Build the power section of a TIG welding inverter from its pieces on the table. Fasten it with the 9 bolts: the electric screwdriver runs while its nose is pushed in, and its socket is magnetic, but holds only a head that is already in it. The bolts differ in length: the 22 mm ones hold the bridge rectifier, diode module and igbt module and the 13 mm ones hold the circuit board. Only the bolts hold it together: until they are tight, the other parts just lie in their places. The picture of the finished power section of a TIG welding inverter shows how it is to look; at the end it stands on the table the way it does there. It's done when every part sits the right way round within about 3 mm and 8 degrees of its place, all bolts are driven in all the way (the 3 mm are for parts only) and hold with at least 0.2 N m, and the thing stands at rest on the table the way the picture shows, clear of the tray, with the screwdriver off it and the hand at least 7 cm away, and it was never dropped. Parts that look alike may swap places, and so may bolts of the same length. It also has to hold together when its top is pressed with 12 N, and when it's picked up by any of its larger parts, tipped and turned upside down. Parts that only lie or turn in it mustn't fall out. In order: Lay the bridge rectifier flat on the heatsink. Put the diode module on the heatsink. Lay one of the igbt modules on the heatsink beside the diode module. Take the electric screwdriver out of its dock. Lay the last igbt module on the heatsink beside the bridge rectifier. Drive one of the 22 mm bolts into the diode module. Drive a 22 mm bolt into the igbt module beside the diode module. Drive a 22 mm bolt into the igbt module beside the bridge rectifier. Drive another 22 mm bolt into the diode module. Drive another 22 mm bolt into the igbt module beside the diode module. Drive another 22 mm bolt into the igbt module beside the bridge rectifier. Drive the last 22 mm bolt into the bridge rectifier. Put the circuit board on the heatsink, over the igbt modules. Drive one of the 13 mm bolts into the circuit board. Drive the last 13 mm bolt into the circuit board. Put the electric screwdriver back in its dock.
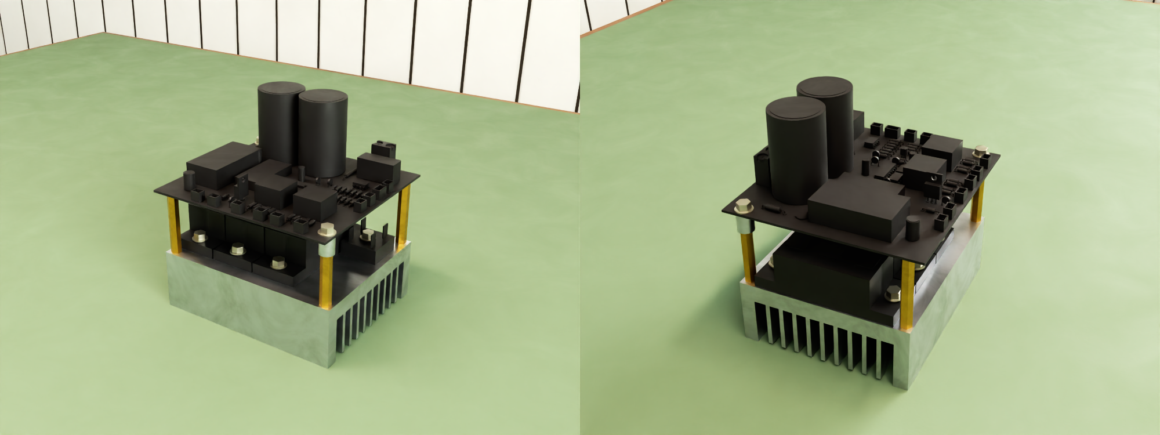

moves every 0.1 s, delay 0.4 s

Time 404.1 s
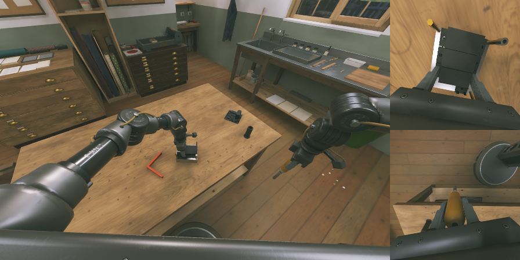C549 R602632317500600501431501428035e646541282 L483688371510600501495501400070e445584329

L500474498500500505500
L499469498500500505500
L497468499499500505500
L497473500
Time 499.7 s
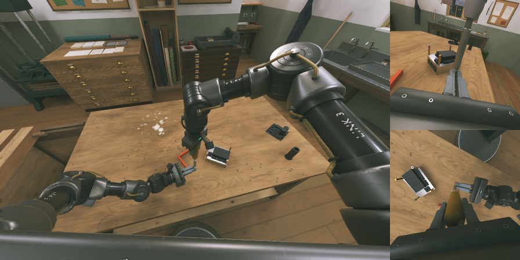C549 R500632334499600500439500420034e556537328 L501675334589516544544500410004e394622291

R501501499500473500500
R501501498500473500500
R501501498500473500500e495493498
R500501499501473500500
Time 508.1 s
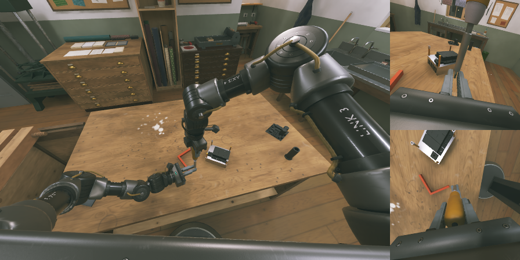C549 R500633333499600500547500412034e553530326 L501674334589516544544500410011e394622291

R507494507500505500500 L473501491498501504500
R516494513500510500500 L464503490497500506500
R528495522500517500500e523497501 L455505489496500509500
R537498529500523500500 L449507489495501512500
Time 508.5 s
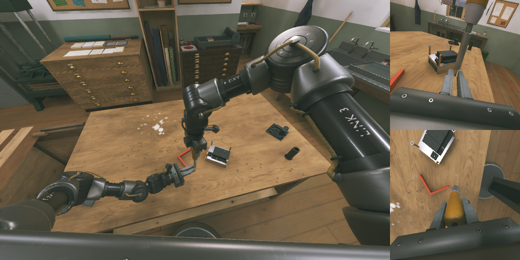C549 R500633333499600500547501412034e553530326 L499674333589516544544500410011e392621290

R542500535500528500500 L446508490495501514500e464466495
R544502536500530500500 L445510490495501514503
R544502538500531499500 L445509490494501514500
R545501538500531499500 L443508489494501514500
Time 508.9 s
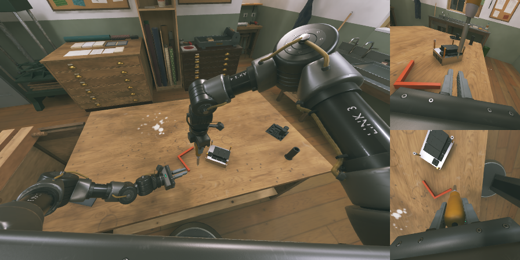C549 R506631338499600500535500406034e558529326 L485675329587524543544500410011e381615288

R544499539501531500500 L443507488494501514495
R544498537501531500500 L443507488494501514500
R540504534501531500500e514511500 L444508489494500514500e479469489
R534512529500529500500 L443509490494500514500
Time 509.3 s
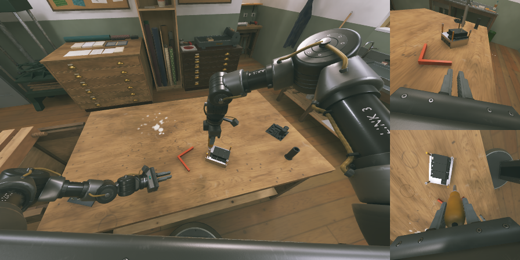C549 R523632352499600500496500400034e571532327 L464679325581543539543502410014e367602284

R523520520500524500500 L444508491494501513500
R514523512500519499500 L443507490494501514500
R506520505501512499500 L443506489494501514500
R501514501501507500500 L443505488494501514500
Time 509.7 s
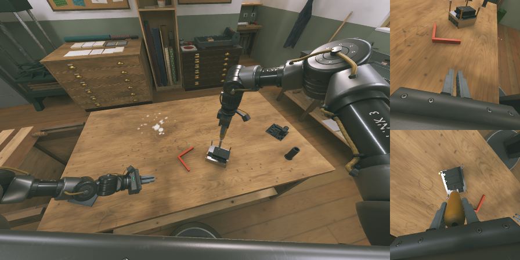C549 R540633367499600500455500411034e580536327 L441682321571561535542503409008e356589279

R499507498 L443505487494501514500
L444506486494501514500
L443507487494501514500e494485492
L441507487493501514500
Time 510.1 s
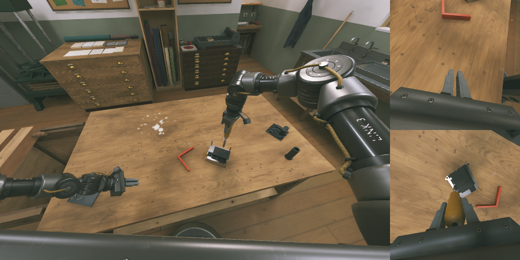C549 R547641373500600500432500427034e580544328 L418685317559576529540503409008e350579273

R500499500 L440507487493501514500
L441507487493501514500
L444506488494501514500
L444504488494501514500
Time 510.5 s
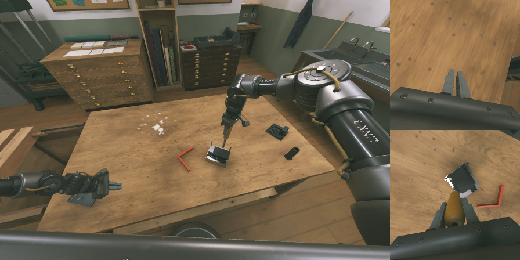C549 R547643373499600501430500428034e581546328 L395687312544587522539503408008e347573269

L444504488494501514500
L444504488493501514500
L447503489494501513500
L454502491495501511500
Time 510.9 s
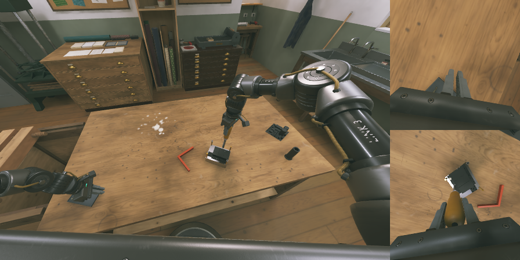C549 R547643373499600501430500428034e581546328 L372690307527596513537502407008e345569266

L465502492496501509500
L477501494497501506500e502500506
L488500497
hold
